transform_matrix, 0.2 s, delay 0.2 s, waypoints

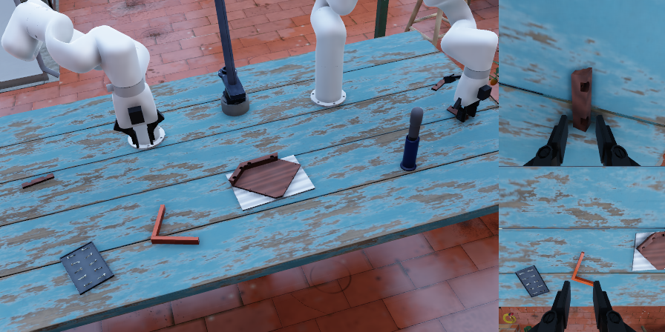R 391 -330 260, 0 0 -100, 0 100 0, 31. L 341 702 31, 0 0 -100, -28 96 0, 38. Camera 1536 -289 1113, -73 15 -67, 27 96 -7
right matrix: -1.000 0.001 0.002 0.391 0.001 1.000 0.003 -0.330 -0.002 0.003 -1.000 0.260; gripper: 0.031
left matrix: -0.960 -0.278 0.000 0.341 -0.278 0.960 0.003 0.702 -0.001 0.003 -1.000 0.031; gripper: 0.038

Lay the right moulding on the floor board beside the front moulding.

right matrix: -1.000 0.002 0.002 0.391 0.002 1.000 0.003 -0.329 -0.002 0.003 -1.000 0.260
left matrix: -0.962 -0.275 -0.004 0.342 -0.275 0.962 0.003 0.704 0.003 0.004 -1.000 0.023
